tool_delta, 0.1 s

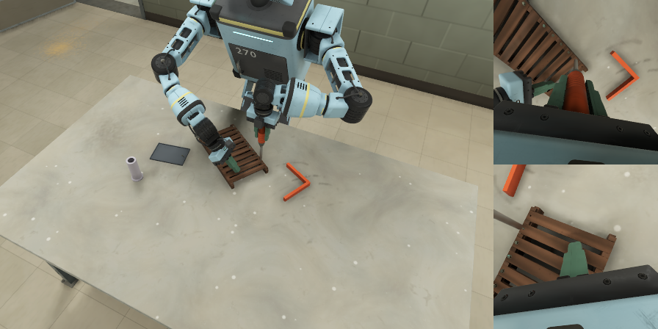R -41 1077 888, 55 79 -27, -43 0 -90, 0. L 58 944 944, -1 100 0, 90 0 -44, 30. Base. Camera 1118, 0 76 65, 100 0 0

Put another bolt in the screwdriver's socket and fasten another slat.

R497500504500499500501 L500500500500500500471
